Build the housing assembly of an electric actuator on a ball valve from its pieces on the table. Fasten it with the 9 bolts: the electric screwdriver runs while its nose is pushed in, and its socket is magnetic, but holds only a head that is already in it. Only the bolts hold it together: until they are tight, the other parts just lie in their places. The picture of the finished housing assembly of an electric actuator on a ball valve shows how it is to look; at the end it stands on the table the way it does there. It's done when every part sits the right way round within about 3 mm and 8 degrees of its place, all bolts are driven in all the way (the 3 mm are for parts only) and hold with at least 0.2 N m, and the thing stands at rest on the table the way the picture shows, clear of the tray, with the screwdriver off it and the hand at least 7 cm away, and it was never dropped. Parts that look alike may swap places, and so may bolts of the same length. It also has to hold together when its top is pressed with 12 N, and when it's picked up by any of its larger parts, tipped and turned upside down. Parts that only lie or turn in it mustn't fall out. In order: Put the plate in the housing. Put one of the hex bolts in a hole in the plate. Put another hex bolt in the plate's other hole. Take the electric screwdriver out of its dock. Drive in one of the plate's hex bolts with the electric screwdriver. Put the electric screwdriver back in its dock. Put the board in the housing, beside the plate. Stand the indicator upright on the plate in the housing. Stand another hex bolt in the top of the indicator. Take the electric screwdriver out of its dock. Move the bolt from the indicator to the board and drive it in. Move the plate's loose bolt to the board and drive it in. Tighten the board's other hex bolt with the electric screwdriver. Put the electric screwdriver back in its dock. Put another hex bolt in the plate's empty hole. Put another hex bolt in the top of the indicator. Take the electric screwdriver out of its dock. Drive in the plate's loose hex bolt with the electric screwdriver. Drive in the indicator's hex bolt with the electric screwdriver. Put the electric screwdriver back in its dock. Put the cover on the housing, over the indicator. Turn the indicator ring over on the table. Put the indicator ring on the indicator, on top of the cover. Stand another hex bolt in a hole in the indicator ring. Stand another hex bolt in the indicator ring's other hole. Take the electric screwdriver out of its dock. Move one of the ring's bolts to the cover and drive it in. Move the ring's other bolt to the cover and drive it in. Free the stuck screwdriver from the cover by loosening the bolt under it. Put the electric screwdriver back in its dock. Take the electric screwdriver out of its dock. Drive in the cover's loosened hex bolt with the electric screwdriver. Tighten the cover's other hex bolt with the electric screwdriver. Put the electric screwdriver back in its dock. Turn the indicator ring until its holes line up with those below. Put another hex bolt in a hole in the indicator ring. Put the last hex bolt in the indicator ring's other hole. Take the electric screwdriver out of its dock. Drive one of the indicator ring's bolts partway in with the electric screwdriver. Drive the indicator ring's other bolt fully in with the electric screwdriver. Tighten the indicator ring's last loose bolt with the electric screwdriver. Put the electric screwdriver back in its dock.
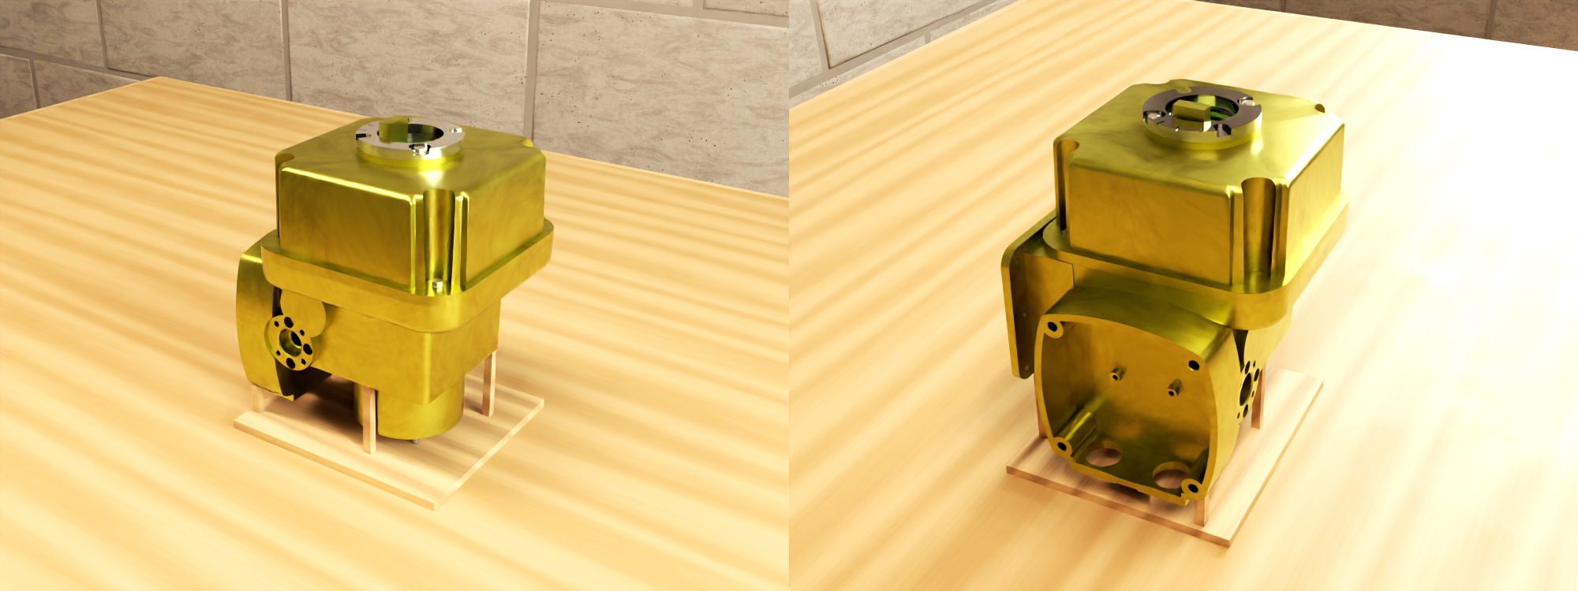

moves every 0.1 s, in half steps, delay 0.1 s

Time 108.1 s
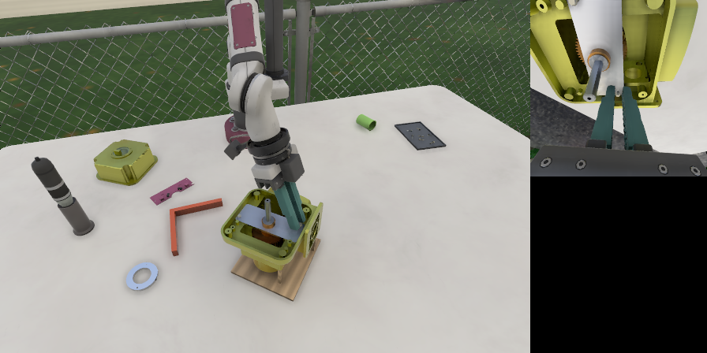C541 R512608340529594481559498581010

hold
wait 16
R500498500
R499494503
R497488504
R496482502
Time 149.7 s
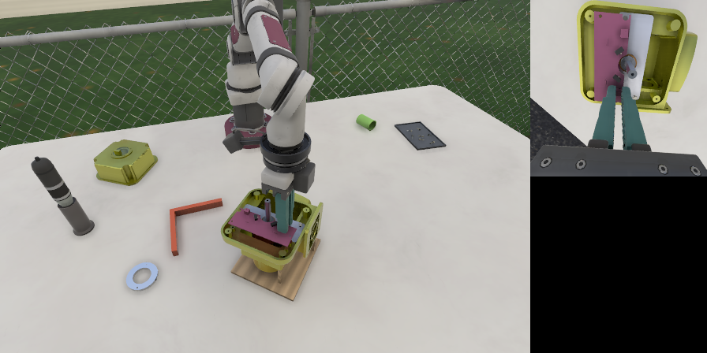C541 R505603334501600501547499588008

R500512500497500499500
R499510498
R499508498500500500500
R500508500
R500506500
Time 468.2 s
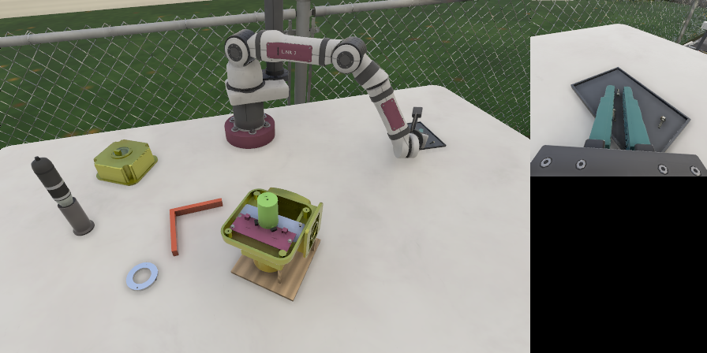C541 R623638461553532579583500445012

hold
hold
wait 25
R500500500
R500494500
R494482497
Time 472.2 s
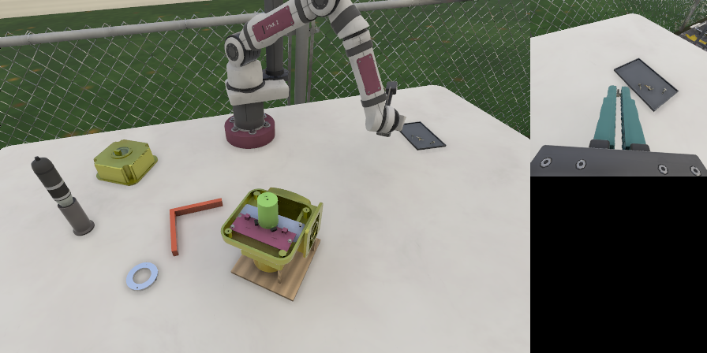C541 R589617442548552571584495447006

R411462446484498513500
R411462441482500512500
R413464436481500515500
R414466433482500517500
R415466432482502517500
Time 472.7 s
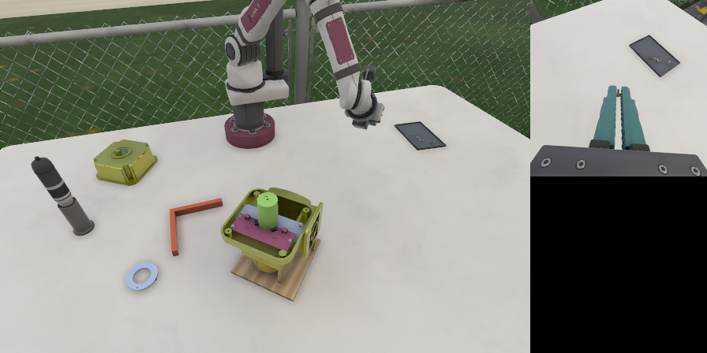C541 R567608426542567561584496446006

R417466431480504518500
R418466428480506518500
R419468426478506519500
R422470424479508520500
R425472420480508522500
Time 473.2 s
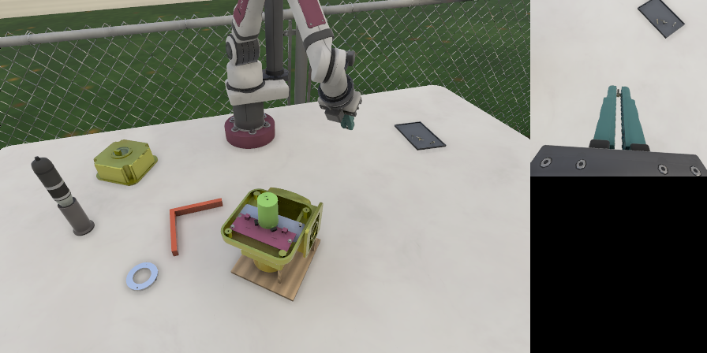C541 R546599408535582545581498442006

R425472416478510523500
R427472412477512521500
R428472409477514524500
R430472408477514524500
R432472407477516524500
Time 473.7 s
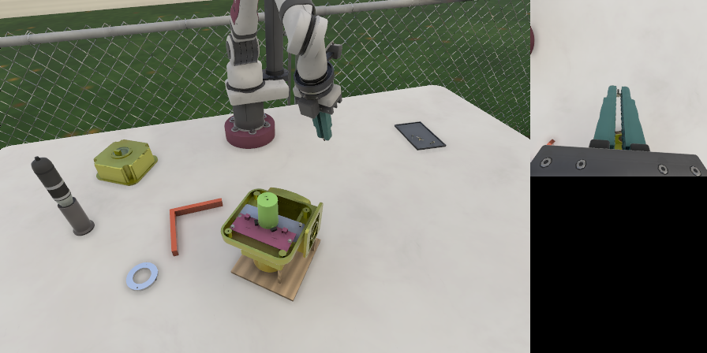C541 R527592385521594525574501433006

R433472406478518526500
R436474407478518526500
R435474405478518526500
R437476404478520526500
R439480404478520526500
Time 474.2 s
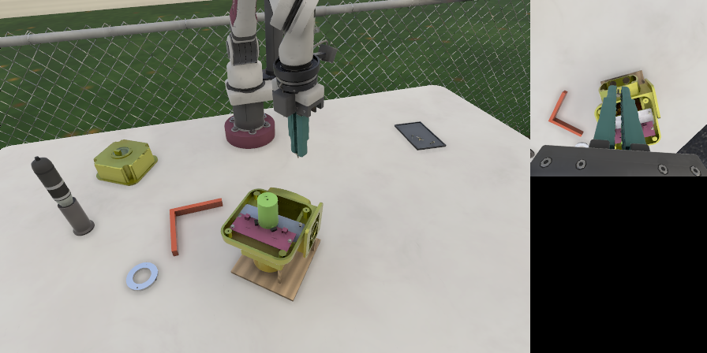C541 R511585362503600506562503422006

R441482404479520525500
R448492417482518521500
R461504437484514516500
R476514460488508511500
R490522481494504506500
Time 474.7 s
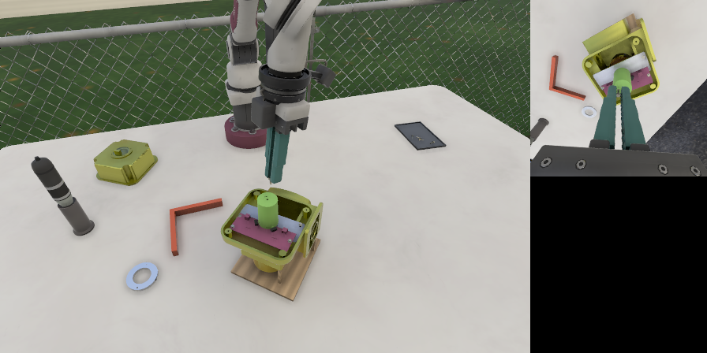C541 R499584344487599493551501414006

R498522492
R499516498
hold
R499502498
hold
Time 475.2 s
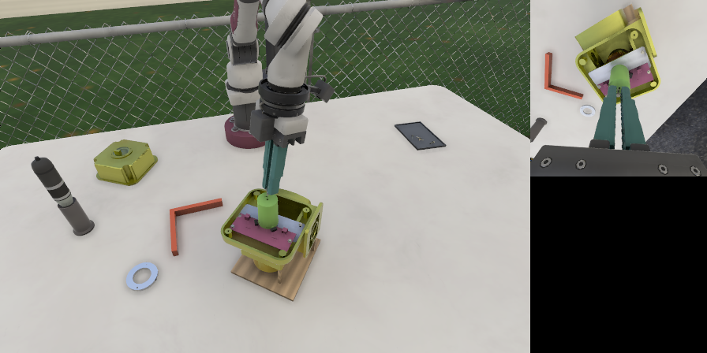C541 R499588343486599493550500413006

R500500500
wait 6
R499504498
R499506498
R499508498
R499508498
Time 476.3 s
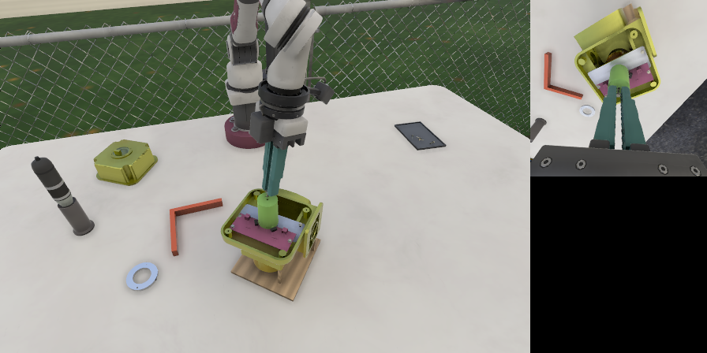C541 R499589342486599493550501413006

R500506500
R500504500
R502502499
hold
R501502502
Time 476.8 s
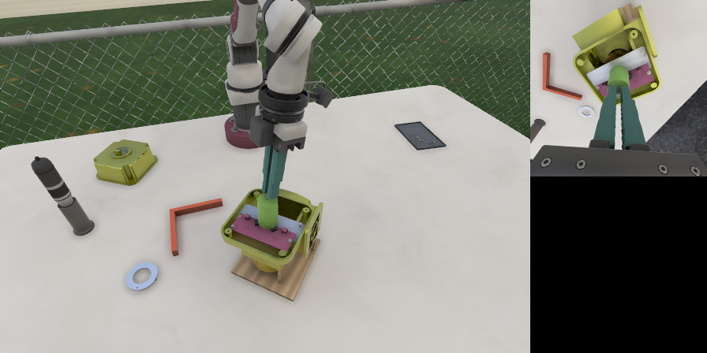C541 R499590342486599493550501413006

hold
R499500503
hold
R498500501
R497500499
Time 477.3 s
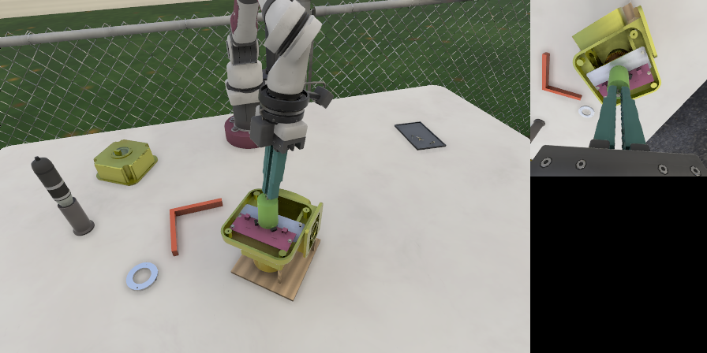C541 R499590342486599492550500413006

R499500498
hold
R500502500
hold
R500502500
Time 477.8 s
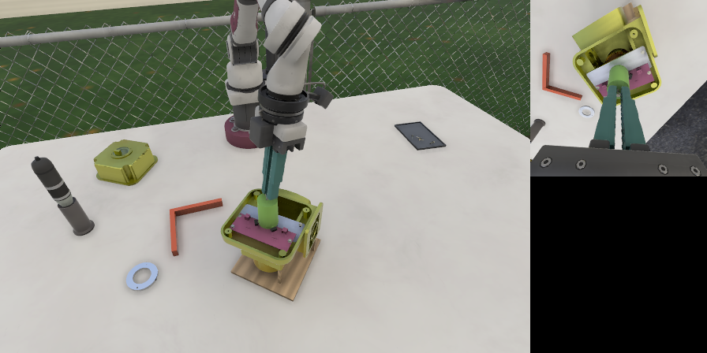C541 R498590342486599493550501413006

R500502500
hold
hold
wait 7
R500502500
R500504500
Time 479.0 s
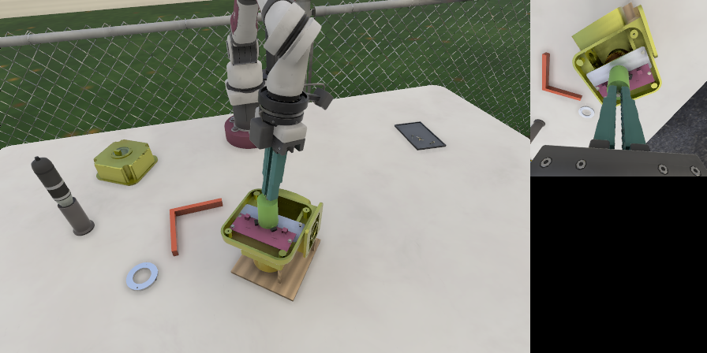C541 R498591342486599493550500413006

R500506500
hold
R500504500
R501502497
hold
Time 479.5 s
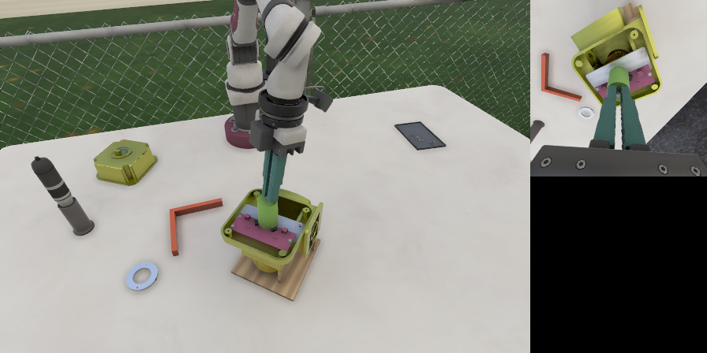C541 R499592342486599493550501413006

R500502500
R501502502498500501500
R499500503
hold
R497502499
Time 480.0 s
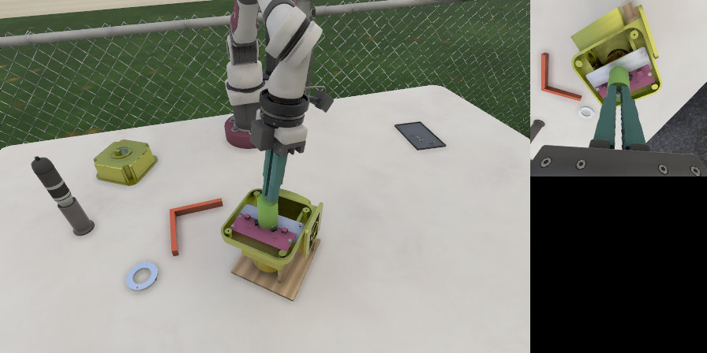C541 R499591342486599492550500413006

hold
R499502498
R500502500
hold
R498500501
hold
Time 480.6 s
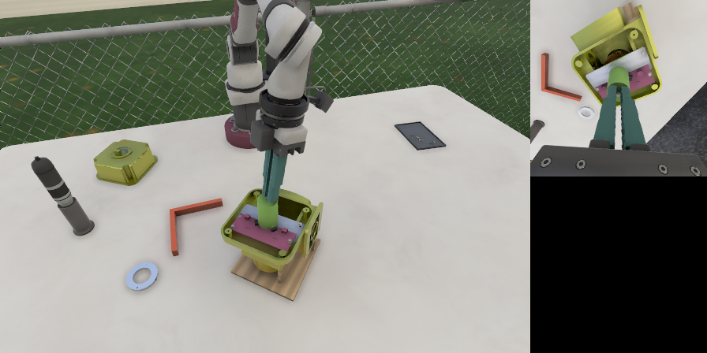C541 R499592342486599492550500413006

hold
hold
hold
R498500501500500500514
R498500501500500500504
hold
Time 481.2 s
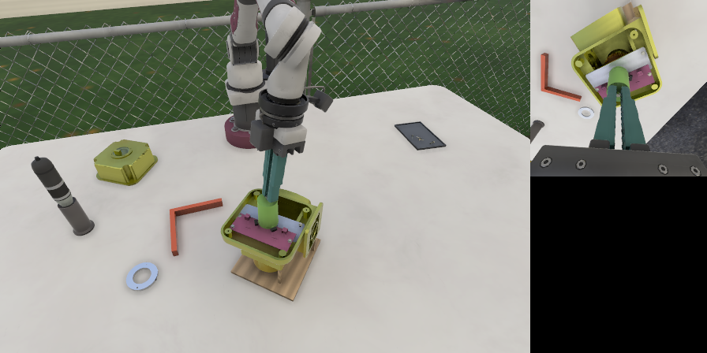C541 R499592342487599492550500413006

R498502501501500502500
hold
hold
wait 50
R500498500
R502496499
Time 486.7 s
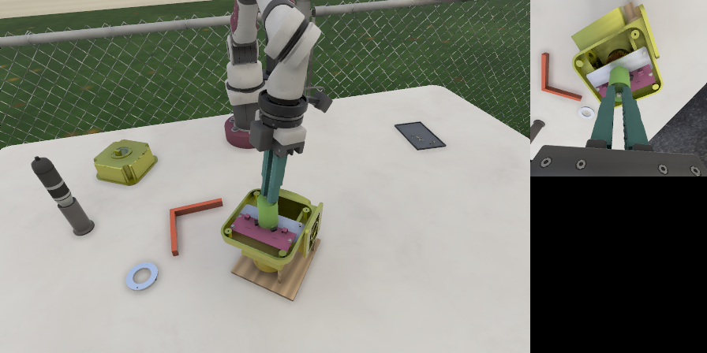C541 R498592342486599492550501413010

R503492501
R501486502
R499480503500502500540
R487474505500504500540
R469472510499508503540
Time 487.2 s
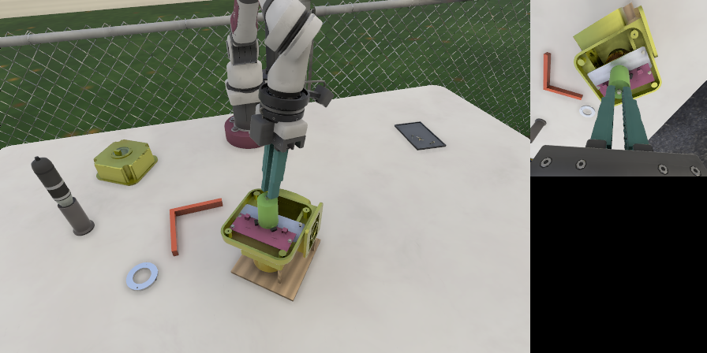C541 R498588343486599492549500413010

R441476514498514505540
R418486517499520507532
R402498521499524510500
R394508523499526510500
R393516526499528510500
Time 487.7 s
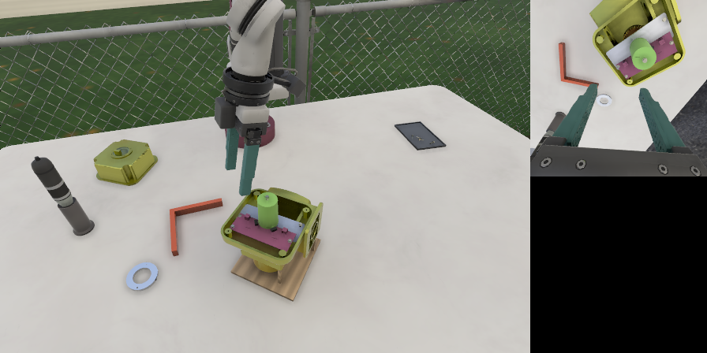C541 R479585347479598493535501406060

R394520528499528510500
R392524527499526510500
R390526523499526510500
R390526523500526509500
R390528523500524509500
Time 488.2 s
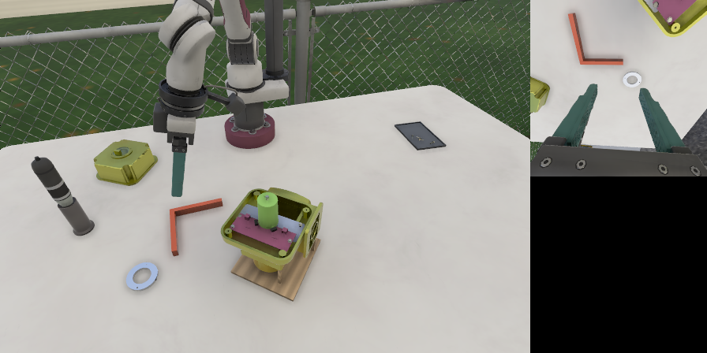C541 R451590353472596498511501401060

R391532525499524512500
R393534526499524512500
R396534527500524509500
R397532528500524509500
R396532527499524510500
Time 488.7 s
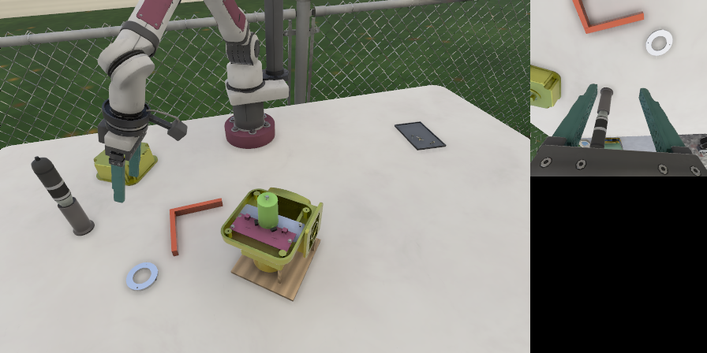C541 R423599360465594505489502401060

R395532525499522510500
R397532524500520509500
R405530522500518509500
R421524518499514507500
R440518514500508504500
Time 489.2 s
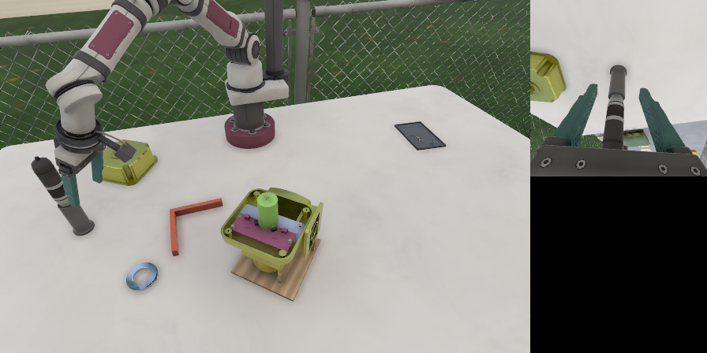C541 R398607366461591512471500404060

R461510512
R479504507
R492502502
hold
hold
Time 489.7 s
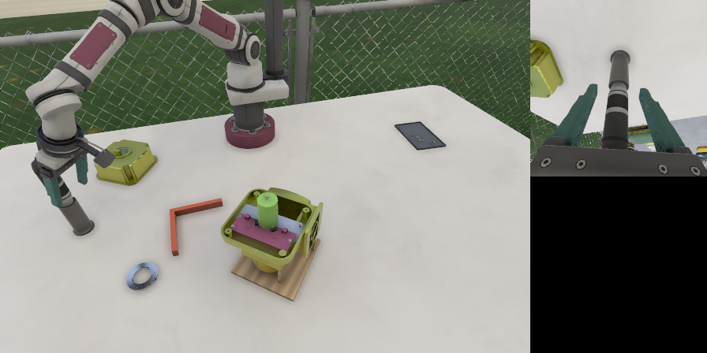C541 R391608368460591513469500405060

hold
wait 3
R496500500
R489502501
R482506505
R477508508
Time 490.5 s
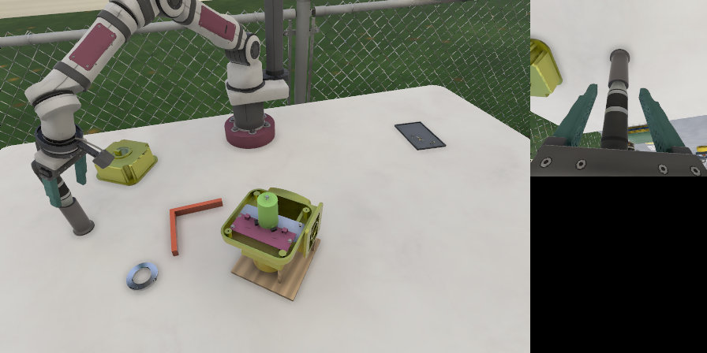C541 R389609368460591513469500405060

R473510508
R472510511
R473504510
R479500507
R487500505
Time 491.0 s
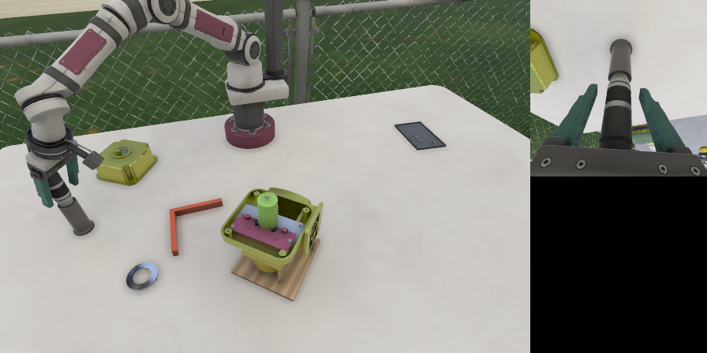C541 R382611370460591513469500405060

R493500504
hold
R499500498498500501460
R499500498498500501460
R500500500500500500460
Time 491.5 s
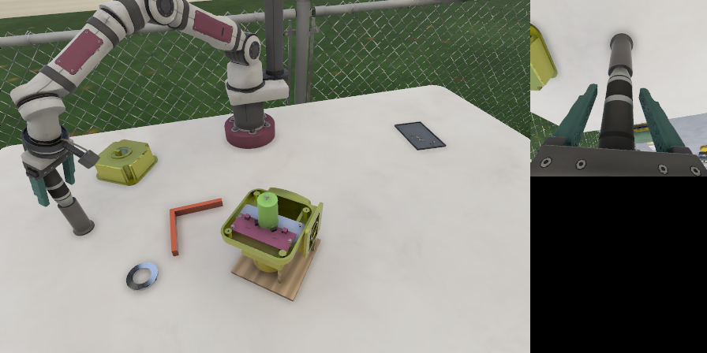C541 R381611371460591512469499405051

R501500502500500500460
R500500500500500500490
R500500500500500500490
R500500500502500499490
hold
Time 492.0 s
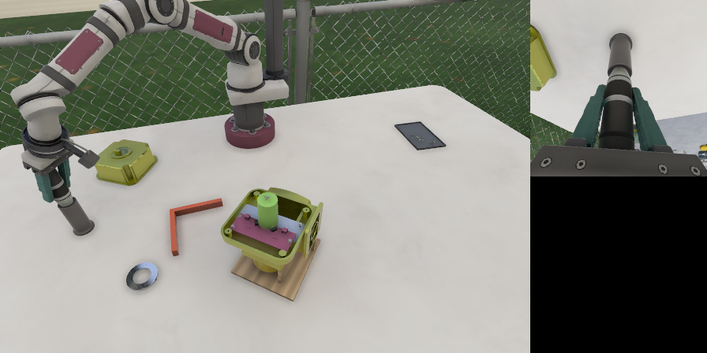C541 R381611371460591512469499405035

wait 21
R500498500
R500494500
R500484500
R500468500
R502456499
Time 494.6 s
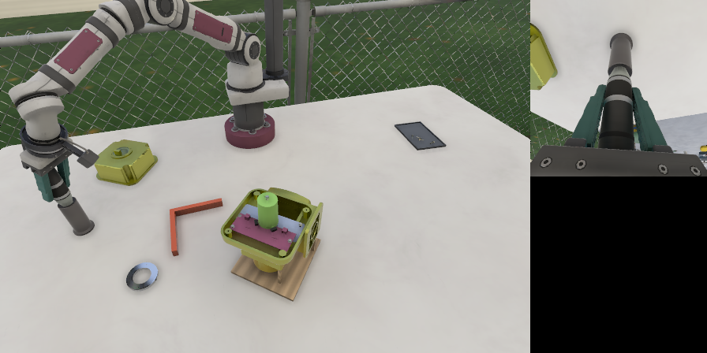C541 R381609371460591513469500405035

R500450500
R499448498
R499446498
R500444500
R501444502
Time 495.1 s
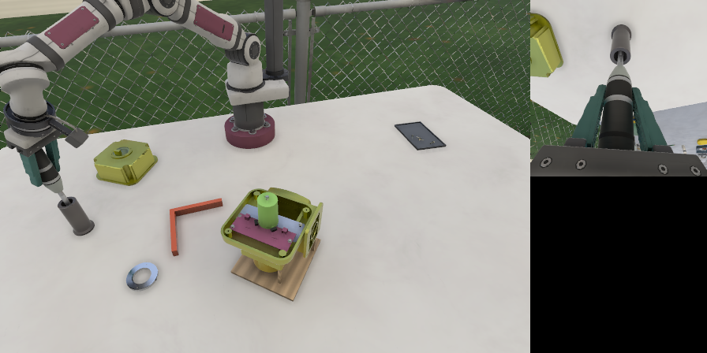C541 R381596371460591513469500405035

R507444505
R521444509500496500500
R539444513500492500500
R563446516500488500500
R582448517500484500500
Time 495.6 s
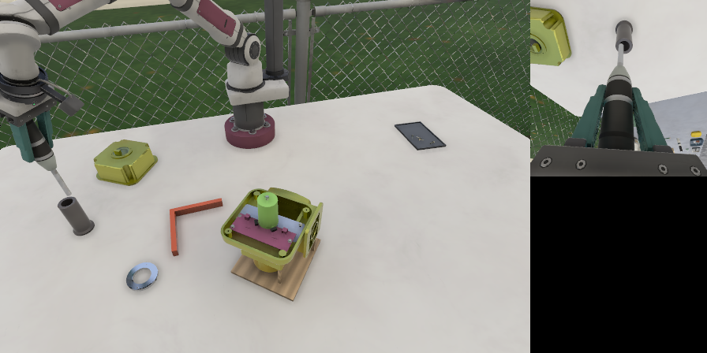C541 R387581373459591510473499404035

R593454511502482499500
R600460505502480499500
R607464497502478499500
R613466494501476497500
R612468492501476497500
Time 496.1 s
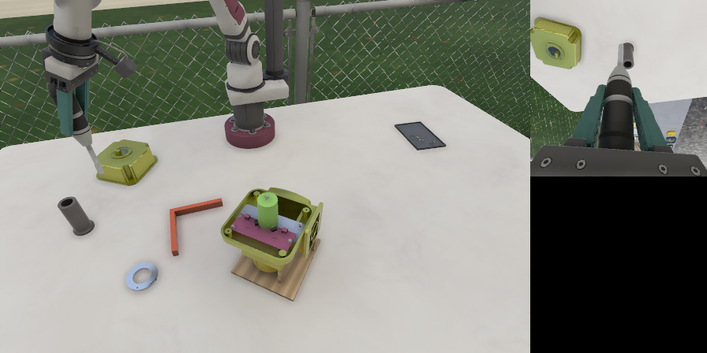C541 R412570374457590503491499400035

R611470487501476497500
R609472479501476497500
R608474478501476497500
R608480476501476497500
R608486473502474499500
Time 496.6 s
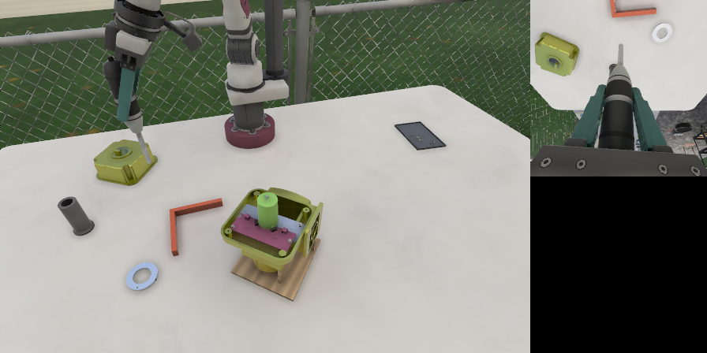C541 R440563370458590494513499401035

R611488470502474499500
R612488467499474498500
R611492465499474498500
R610494463499474498500
R608494460501474497500
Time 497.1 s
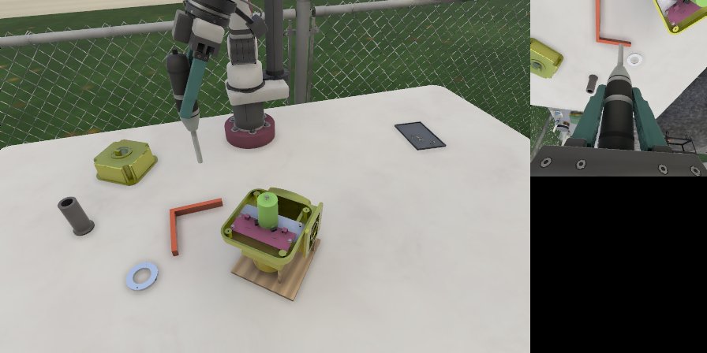C541 R469560363460590485535500406035

R608498455501474497500
R605504450499474498500
R601510448499474498500
R598518445499474498500
R588524443497476499500
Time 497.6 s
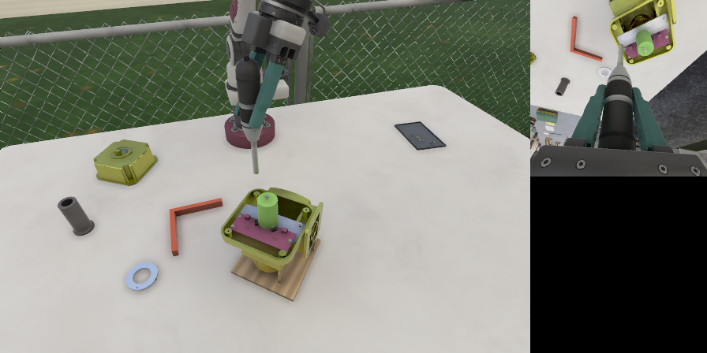C541 R496561351465591478555501416035

R571532441497480499500
R554536448499484498500
R534536461499488498500
R516528475
R508520489
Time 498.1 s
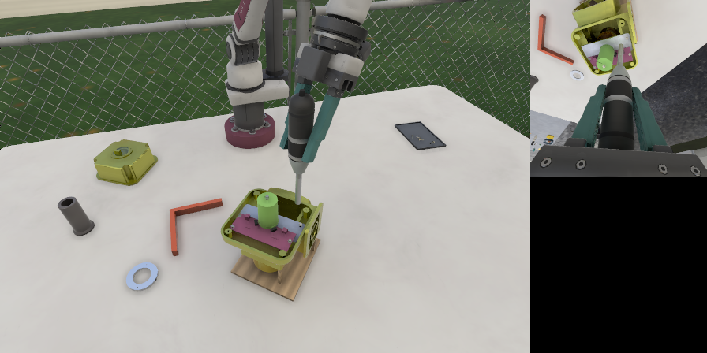C541 R510569339469591472566500425035

R504512495
hold
R502500499
hold
hold
hold
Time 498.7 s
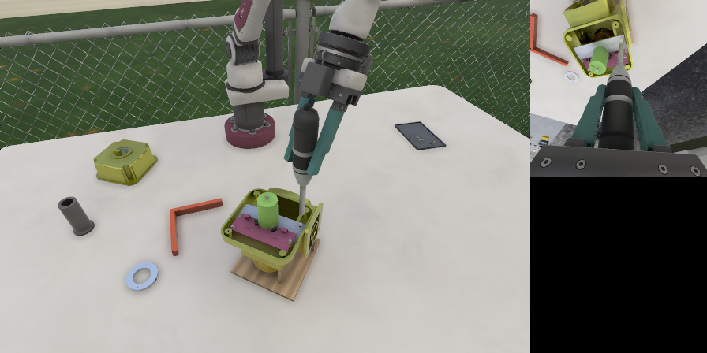C541 R511572338469591472566500425035

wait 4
R500500500
R498504501
R498508501
R499510498
R499510498
R499508498
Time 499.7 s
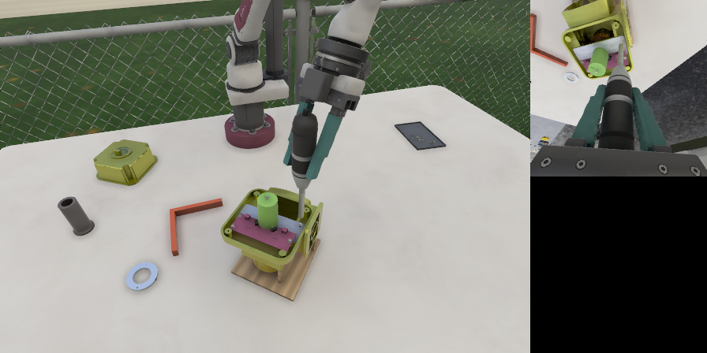C541 R510574337469591472566500425035

R500508500
R500510500
R500510500
R499508498
R500506500
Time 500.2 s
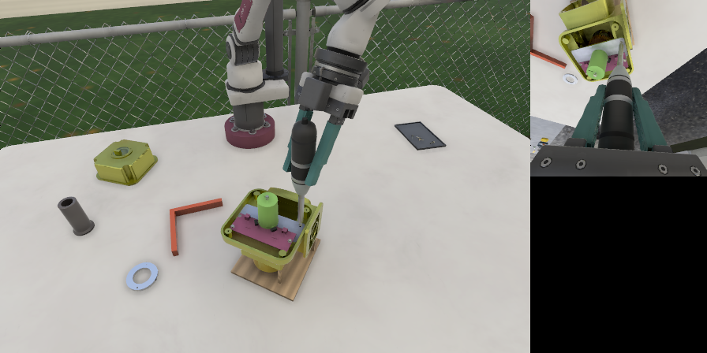C541 R510577337469591472566500425035

R500504500
R500504500
R500504500
R500504500
hold
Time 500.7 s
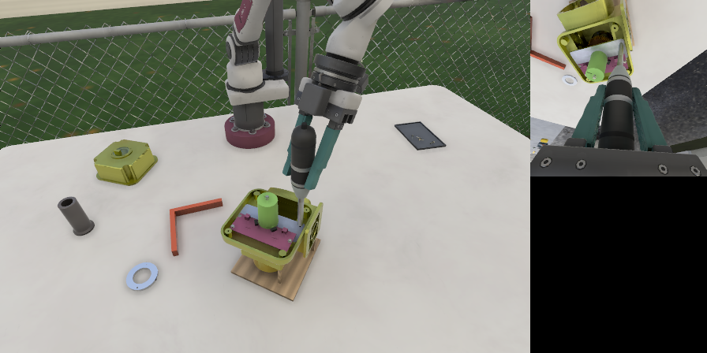C541 R510578337469591472566499425035

R500504500
hold
R500506500
R500508500
R500510500
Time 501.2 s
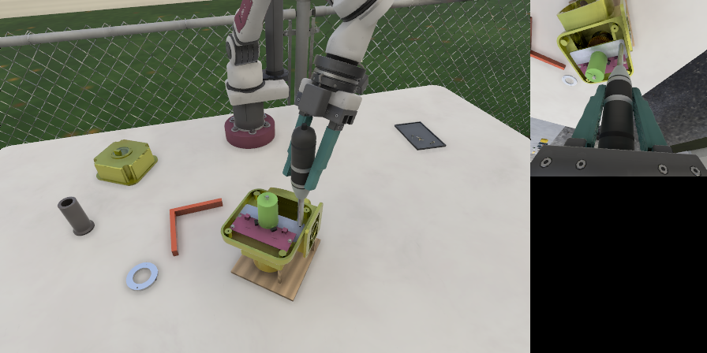C541 R510579337469591472566500425035

hold
R500508500
hold
R500508500
hold
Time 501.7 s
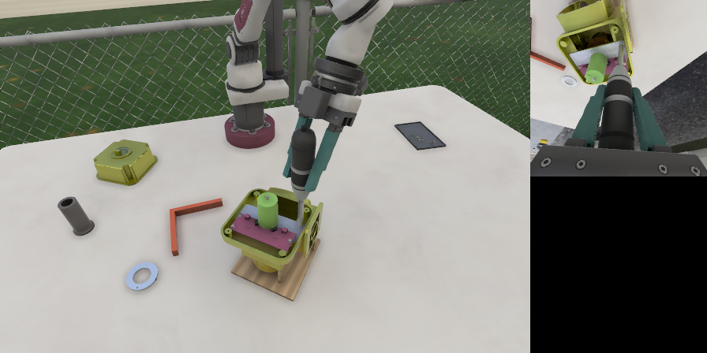C541 R510580337469591472566499425035

hold
R499506498
R499508498
hold
hold
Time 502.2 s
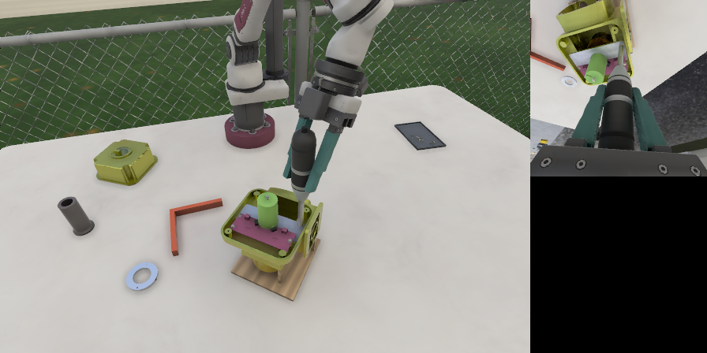C541 R510580337469591472566500425035

R499508498
hold
hold
hold
R498506501
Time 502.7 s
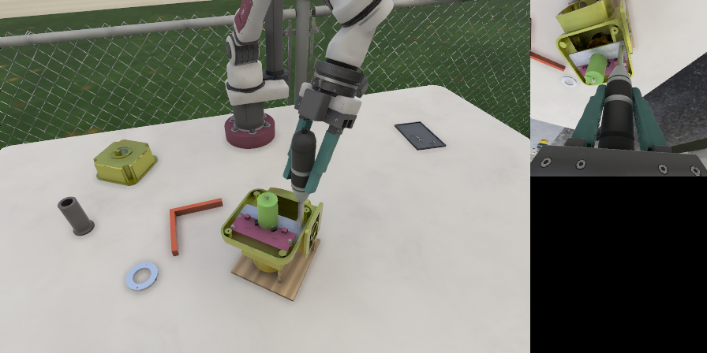C541 R510580337469591472566500425035

hold
R497508499
hold
R500508500
R500508500
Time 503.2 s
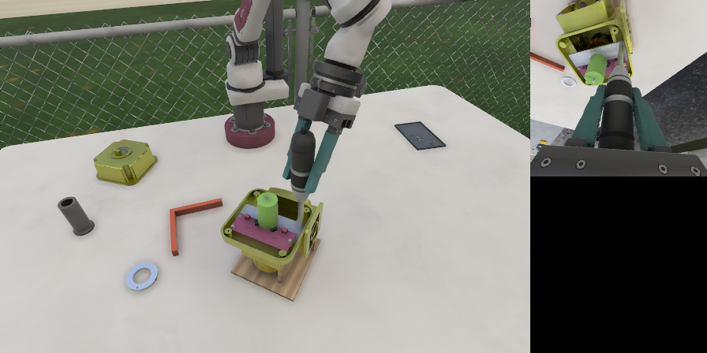C541 R510580337469591472566499425035

hold
R497508499
hold
hold
R499506498
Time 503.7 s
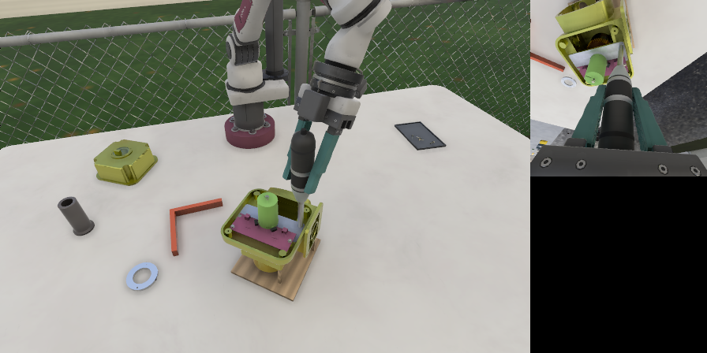C541 R510581337469591472566499425035

hold
R499508498
R499508498498500501500
hold
hold
